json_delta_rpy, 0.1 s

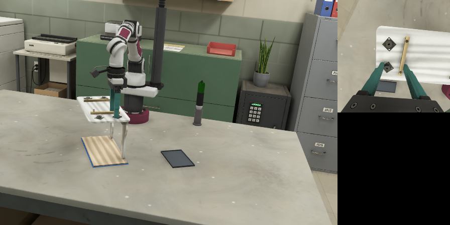R 506 62 205, 1 1 -100, -85 -53 -1, 54. Camera 1778 473 669, -94 -15 -32, -19 98 9

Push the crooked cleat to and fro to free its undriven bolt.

{"arm": {"position": {"x": 0.1, "y": 0.0, "z": 0.0}, "rotation": {"roll": -0.2, "pitch": 0.3, "yaw": 0.1}, "grip": 0.52}}
